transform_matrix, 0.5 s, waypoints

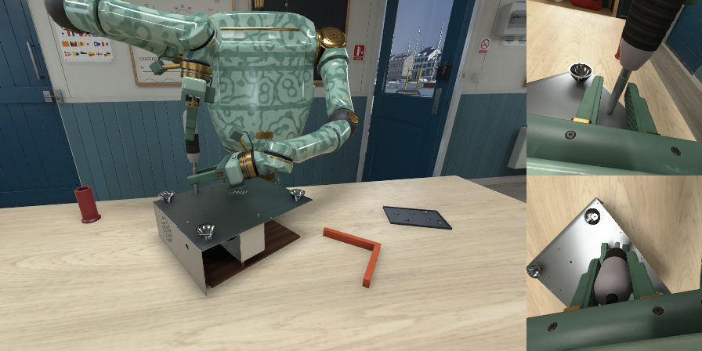R 386 -211 255, 7 -20 -98, -99 -9 -5, 31. L 396 -207 150, -19 -95 -25, -98 20 0, 28. Base. Camera 980 -120 364, -93 13 -35, 14 99 -1
right matrix: 0.081 -0.994 0.069 0.386 -0.976 -0.093 -0.196 -0.211 0.201 -0.052 -0.978 0.255; gripper: 0.031
left matrix: -0.048 -0.981 -0.190 0.396 -0.245 0.196 -0.950 -0.207 0.968 0.001 -0.250 0.150; gripper: 0.028
base: 0.000 0.000 0.000

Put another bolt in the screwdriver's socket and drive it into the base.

right matrix: 0.080 -0.994 0.078 0.385 -0.977 -0.093 -0.193 -0.210 0.199 -0.061 -0.978 0.257; gripper: 0.021
left matrix: -0.049 -0.981 -0.190 0.395 -0.245 0.196 -0.950 -0.207 0.968 0.000 -0.249 0.150
